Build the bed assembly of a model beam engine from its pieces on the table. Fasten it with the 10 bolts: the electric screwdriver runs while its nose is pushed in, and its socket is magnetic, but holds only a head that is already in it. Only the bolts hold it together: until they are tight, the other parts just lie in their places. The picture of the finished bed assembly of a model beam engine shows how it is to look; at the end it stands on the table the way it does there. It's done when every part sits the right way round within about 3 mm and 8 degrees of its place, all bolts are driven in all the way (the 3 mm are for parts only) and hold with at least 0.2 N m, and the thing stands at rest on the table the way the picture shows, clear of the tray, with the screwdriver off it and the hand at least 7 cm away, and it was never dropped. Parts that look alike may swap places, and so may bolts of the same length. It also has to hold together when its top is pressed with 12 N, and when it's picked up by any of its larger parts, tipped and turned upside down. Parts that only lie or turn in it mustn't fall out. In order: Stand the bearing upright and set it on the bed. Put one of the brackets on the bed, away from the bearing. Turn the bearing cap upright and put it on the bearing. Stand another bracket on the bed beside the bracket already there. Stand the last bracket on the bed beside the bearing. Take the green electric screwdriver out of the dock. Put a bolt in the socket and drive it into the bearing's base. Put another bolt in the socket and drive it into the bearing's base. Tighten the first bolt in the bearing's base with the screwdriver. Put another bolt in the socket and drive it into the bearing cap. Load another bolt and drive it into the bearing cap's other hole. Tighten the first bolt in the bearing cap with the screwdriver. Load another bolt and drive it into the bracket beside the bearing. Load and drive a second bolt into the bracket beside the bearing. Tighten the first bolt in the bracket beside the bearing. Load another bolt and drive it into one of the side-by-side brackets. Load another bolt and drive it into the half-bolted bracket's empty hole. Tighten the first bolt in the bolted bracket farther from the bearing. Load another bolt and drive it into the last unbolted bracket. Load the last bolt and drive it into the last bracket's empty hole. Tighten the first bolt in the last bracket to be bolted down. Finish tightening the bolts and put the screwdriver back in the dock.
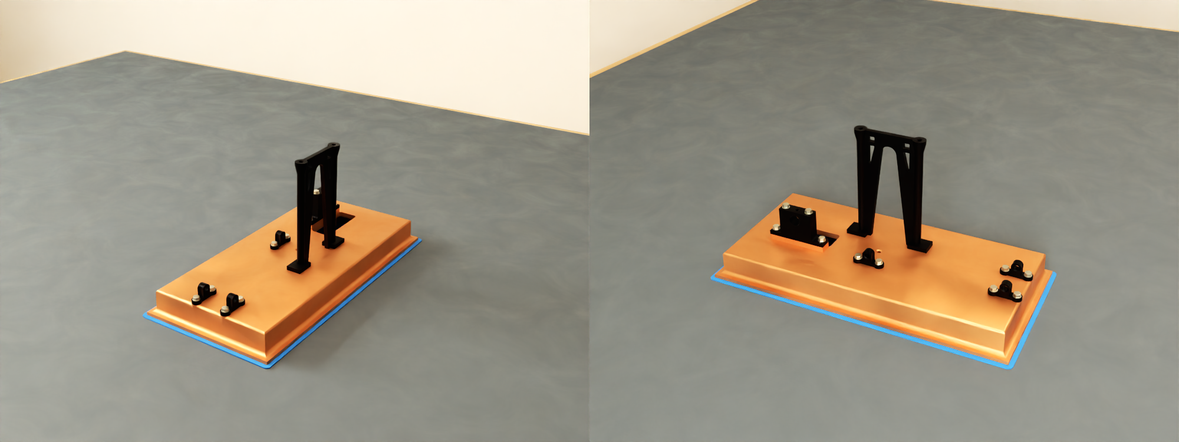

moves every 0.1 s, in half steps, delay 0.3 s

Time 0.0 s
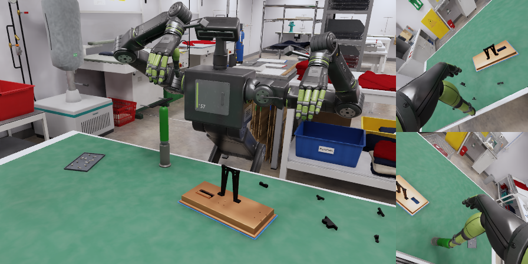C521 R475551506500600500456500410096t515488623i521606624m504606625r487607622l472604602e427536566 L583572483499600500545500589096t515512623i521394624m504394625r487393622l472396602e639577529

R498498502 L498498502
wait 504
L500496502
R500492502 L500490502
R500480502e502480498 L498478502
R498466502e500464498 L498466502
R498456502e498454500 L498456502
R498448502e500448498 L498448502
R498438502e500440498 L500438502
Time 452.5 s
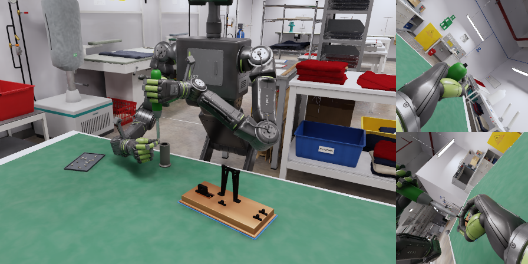C521 R468606494597477488487495401000t517539607i520551608m507545564r490543557l478542551e438619598 L450554495400493496495514599000t535438604i520465570m505465571r491470567l479471565e558602507

Ri500496497
hold
Lr499489482
hold
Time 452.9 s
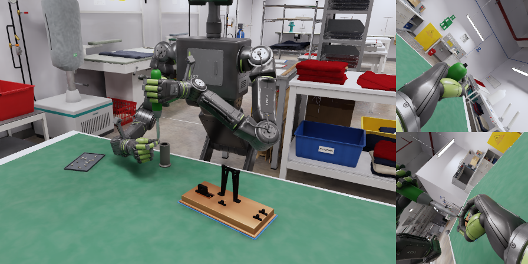C521 R468606494597477488487495401000t517539607i520551607m507545564r490543557l478542551e438619598 L450554495400493496495514599000t535438604i520465570m505465571r491470567l479471565e558602507

Rt501504497i501497499 Lm500490484
hold
Ri500497499
hold
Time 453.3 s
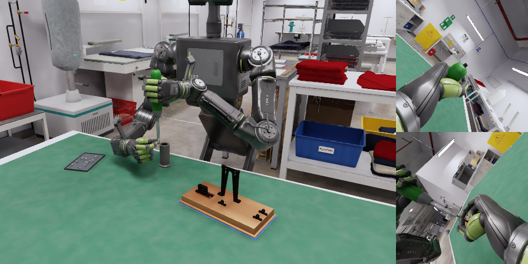C521 R468606494597477488487495401000t518539606i520550607m507544564r490543557l478542551e438619598 L450554495400493496495514599000t535438604i520465570m505465571r491470567l479471565e558602506

Rl500499501
Rm500500501r500500501
hold
hold
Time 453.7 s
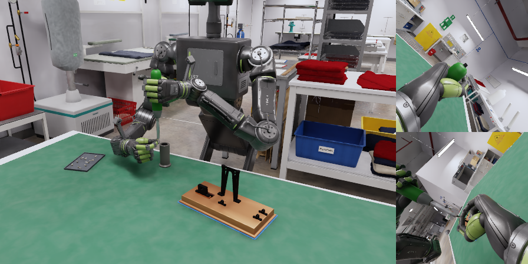C521 R468606494597477488487495401000t518540606i519550607m507544564r490542557l478541552e438619598 L450554495400493496495514599000t535438604i520465570m506465571r491470567l479471565e558602506

hold
hold
hold
Lr499489481
hold
hold
hold
hold
hold
Lm499491484
hold
hold
hold
hold
Li501491487
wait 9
Li501491488
hold
hold
hold
hold
hold
hold
hold
hold
Lr500489481
hold
hold
hold
Lm500491483
hold
hold
hold
Lr499489481
hold
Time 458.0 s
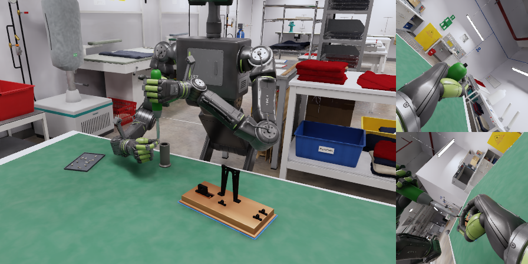C521 R468606494597477488487495401000t518540606i519550607m507544564r490542558l478541552e438619598 L450554495400493496495514599000t535438604i520465570m506465570r491470567l479471565e558602506

Lm499490484
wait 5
Li500490488
hold
hold
hold
hold
Lt499496498
hold
Lt498495497
Lt498494497i501491488
Ll500490480
Lt499495498
Lt499497498
hold
Lt499497498
hold
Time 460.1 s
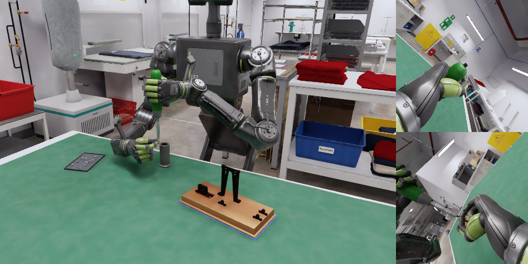C521 R468606494597477488487495401000t518540606i519550607m507544564r490542558l478541552e438619598 L450554495400493496495514599000t535437603i519465571m505465570r491470567l479471565e558602506

Lr499489482
hold
hold
hold
hold
hold
hold
hold
hold
Li501491488r499489481
hold
hold
hold
hold
hold
hold
Lm500490485
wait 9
Lm499490484
hold
hold
hold
hold
hold
Li502491487
hold
hold
hold
Lt499497499i501491487
hold
hold
hold
hold
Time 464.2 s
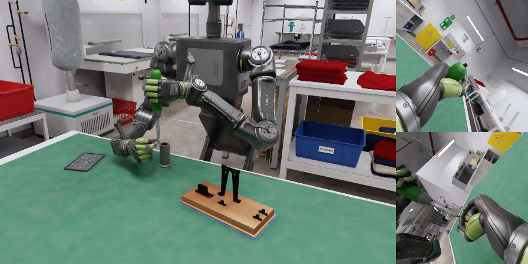C521 R468606494597477488487495401000t518540606i519550607m507544564r490542558l478541552e438619598 L450554495400493496495514599000t536438604i520465570m505465571r491470567l479471565e558602506

Lm500490484
hold
Li501491488
hold
hold
hold
Li500491488
hold
hold
hold
Lt499497498
Lt498496497m499490484
Lt498495497
hold
Lt499497498
hold
Li501491488
Lt499497499
hold
hold
hold
Lt499497498
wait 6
Li501491488
hold
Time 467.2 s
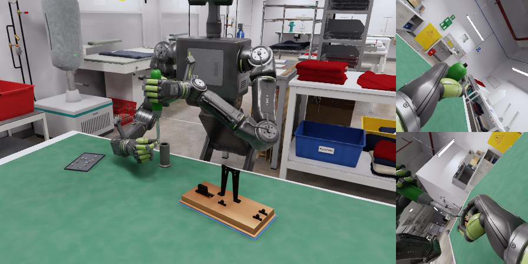C521 R468606494597477488487495401000t518540606i519550607m507544564r490542558l478541552e438619598 L450554495400493496495514599000t535438603i520465570m506465571r491470567l479471565e558602506

hold
hold
hold
hold
hold
hold
hold
hold
hold
hold
hold
Lm500490484
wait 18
Lm499491484
hold
hold
Lr500488482
hold
hold
hold
hold
hold
hold
Lr499489481l500490479
hold
hold
hold
hold
hold
hold
hold
hold
hold
hold
hold
Lr499489481
hold
Ll500490480
hold
hold
hold
hold
hold
hold
hold
hold
hold
hold
hold
hold
hold
hold
hold
hold
Lm500491483
hold
hold
hold
hold
hold
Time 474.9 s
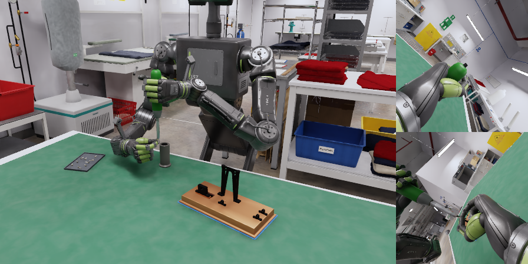C521 R468606494597477488487495401000t518540606i519550607m507544564r490542558l478541552e438619598 L450554495400493496495514599000t535438603i520465570m505465570r491470567l479471565e558602506

hold
Lm499490484
hold
hold
hold
hold
Lr498489481
hold
hold
hold
Lm500490484r499489481
hold
hold
hold
hold
hold
Lr500489481
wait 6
Lm499490484
hold
hold
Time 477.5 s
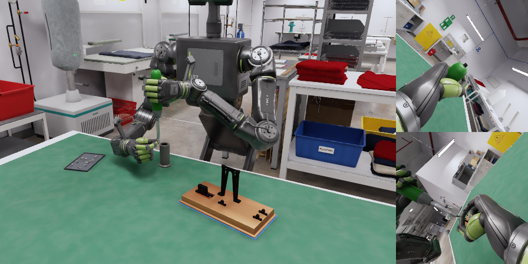C521 R468606494597477488487495401000t518540606i519550607m507544564r490542558l478541552e438619598 L450554495400493496495514599000t535438603i520465570m505465570r491470567l479471565e558602506

Lr499489481
hold
hold
hold
hold
hold
hold
hold
Lm499490485
hold
hold
hold
hold
Lm500490484
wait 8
Li501490488
hold
hold
hold
hold
hold
hold
hold
R502500502t500504499m500500501
Rt500501499i500501500m500500502r500500502l501500502
Rt500496501i499507501m500499505r500498504l501499504
Rt500493501i499510501m499499508r500498507l501498506
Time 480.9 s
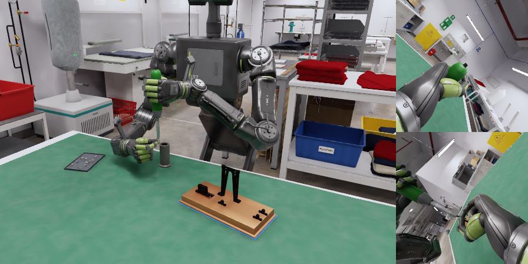C521 R468606494597477488487495401000t518540606i519550607m507544564r490542558l478541552e438619598 L450554495400493496495514599000t535438603i520465571m506465571r491470567l479471565e558602506

Ri499509501 Lm499490484
Rt500496500m500500505r500499504l500499504
Rr500500502
Rl500500501 Lr499489481
